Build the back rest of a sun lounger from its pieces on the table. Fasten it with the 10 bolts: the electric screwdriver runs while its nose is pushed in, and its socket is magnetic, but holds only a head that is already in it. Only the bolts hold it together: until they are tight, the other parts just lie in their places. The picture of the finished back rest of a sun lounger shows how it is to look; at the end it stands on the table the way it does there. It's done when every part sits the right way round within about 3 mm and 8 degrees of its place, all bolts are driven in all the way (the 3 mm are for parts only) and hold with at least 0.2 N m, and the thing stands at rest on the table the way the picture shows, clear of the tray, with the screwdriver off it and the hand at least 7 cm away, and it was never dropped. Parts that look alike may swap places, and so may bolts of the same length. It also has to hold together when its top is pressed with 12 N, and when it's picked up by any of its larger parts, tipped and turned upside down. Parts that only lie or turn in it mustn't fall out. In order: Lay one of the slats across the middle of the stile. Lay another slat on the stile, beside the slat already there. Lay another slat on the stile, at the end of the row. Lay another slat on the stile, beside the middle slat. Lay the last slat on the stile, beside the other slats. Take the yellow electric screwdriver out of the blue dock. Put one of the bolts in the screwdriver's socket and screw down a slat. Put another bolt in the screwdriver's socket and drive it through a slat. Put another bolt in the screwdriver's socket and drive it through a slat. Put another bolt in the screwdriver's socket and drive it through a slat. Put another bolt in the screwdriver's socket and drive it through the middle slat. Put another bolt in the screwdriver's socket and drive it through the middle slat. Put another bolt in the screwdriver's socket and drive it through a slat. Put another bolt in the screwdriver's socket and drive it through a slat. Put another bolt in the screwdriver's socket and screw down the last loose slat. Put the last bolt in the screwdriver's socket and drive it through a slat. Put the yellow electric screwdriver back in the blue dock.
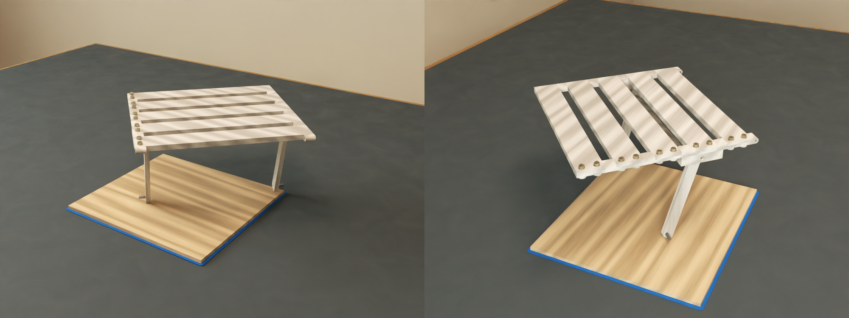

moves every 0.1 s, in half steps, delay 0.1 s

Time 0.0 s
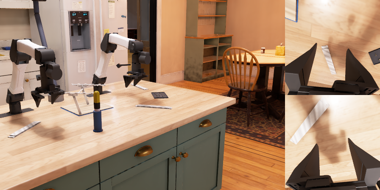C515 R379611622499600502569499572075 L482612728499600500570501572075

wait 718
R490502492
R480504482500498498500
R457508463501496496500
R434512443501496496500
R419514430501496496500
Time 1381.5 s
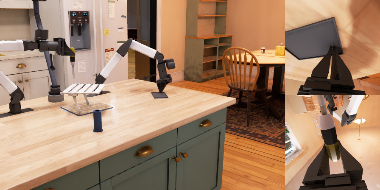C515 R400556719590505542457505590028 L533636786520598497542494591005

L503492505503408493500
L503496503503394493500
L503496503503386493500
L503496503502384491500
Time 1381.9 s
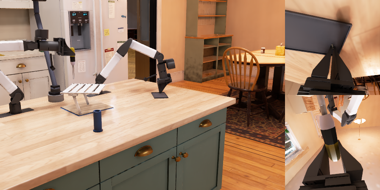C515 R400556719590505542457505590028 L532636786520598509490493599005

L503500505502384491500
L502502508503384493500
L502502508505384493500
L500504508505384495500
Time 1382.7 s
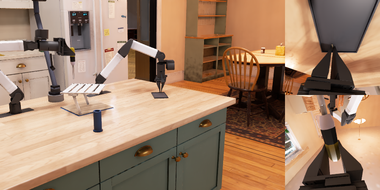C515 R400556719590505542457505590028 L531636786501596527401497514005

L495518507502472502500
L495518507
L491518506
L491516506
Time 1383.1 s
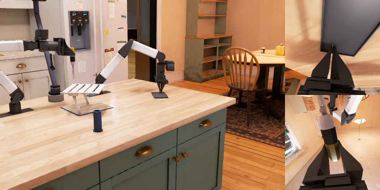C515 R400556719590505542457505590028 L532637786498596528400499498005

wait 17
L491516506501498506515
L491516506501498506509
L493514504
L491514504501498506500
L493506504503498503500
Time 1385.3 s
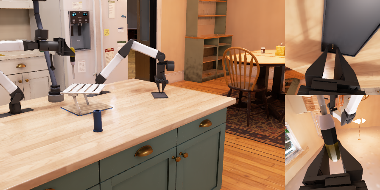C515 R400556719590505542457505590028 L532637786498596528400499497020

L498490500502500502500
L500476502502504500504
L502462502500516498500
L506454501500536498500
L509448496498562498500
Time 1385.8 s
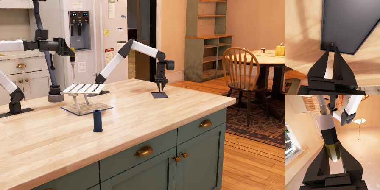C515 R400556719590505542457505590028 L531635786498596528400498500014

L514446497498580498500
L513452493498594498500
L513460495498600500500
L513468493498604500500
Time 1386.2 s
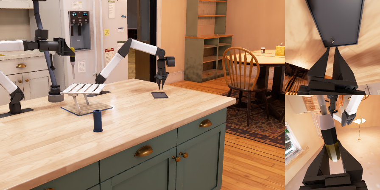C515 R400556719590505542457505590028 L532629786508597525413495549014

L512472491498606500500
L512478491498606500500
L512484491498606502500
L515490493498604502500
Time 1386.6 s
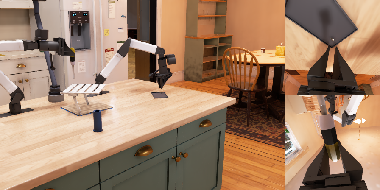C515 R400556719590505542457505590028 L532628785516597517451493587014

L512500491499604504496
L508512492497604507500
L504522491498604509500
L504528491496606509500
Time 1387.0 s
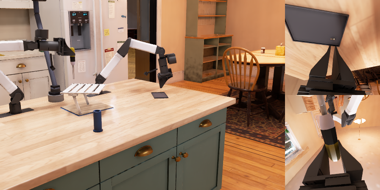C515 R400556719590505542457505590028 L533627785518598505511493599010

L502534491496604509500
L496540491496602511500
L492542492496592511500
L490538490498570511500
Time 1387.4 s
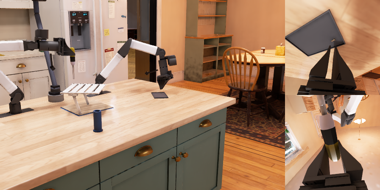C515 R400556719590505542457505590028 L534630784514599493567495574010

L492530492498548509500
L492522492497528507500
hold
hold
